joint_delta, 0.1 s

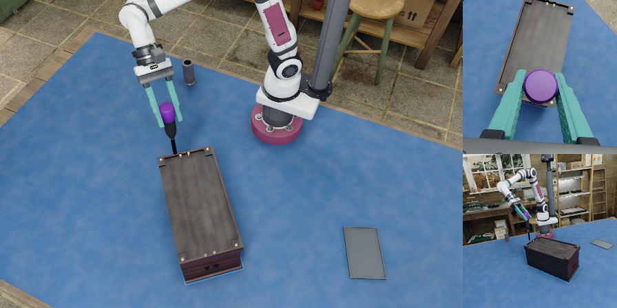R joints 50 13 96 10 96 41, 341 -170 323, 41 47 -78, 76 -65 1, 35. Camera 835 221 1068, -51 -24 -82, -42 91 0

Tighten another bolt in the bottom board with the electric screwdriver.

R501485532504488494490
